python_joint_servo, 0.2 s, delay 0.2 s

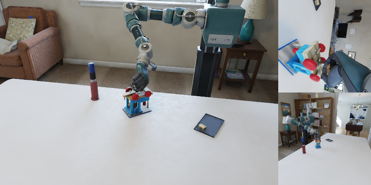R joints 24 96 -51 121 9 -32 25, 493 -425 126, 48 -59 -64, 77 64 -1, 0, tips 18 41 106, 19 53 108, 7 45 63, -10 43 56, -22 42 51. Torso joints 644. Base. Camera 1399 -257 662, -85 -12 -51, -15 99 1
arm.servo_j([0.421, 1.671, -0.890, 2.114, 0.155, -0.559, 0.439])
arm.gripper.move(0.000)
arm.move_thumb(0.018, 0.041, 0.106)
arm.move_index(0.019, 0.053, 0.108)
arm.move_middle(0.007, 0.045, 0.063)
arm.move_ring(-0.010, 0.043, 0.056)
arm.move_little(-0.022, 0.042, 0.051)
torso.move(0.644)
base.move(0.000, 0.000, 0.000)

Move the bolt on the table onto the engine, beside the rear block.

arm.servo_j([0.423, 1.672, -0.899, 2.111, 0.134, -0.550, 0.464])
arm.move_thumb(0.019, 0.045, 0.104)
arm.move_index(0.020, 0.050, 0.106)
arm.move_ring(-0.010, 0.043, 0.057)
arm.move_little(-0.021, 0.042, 0.051)
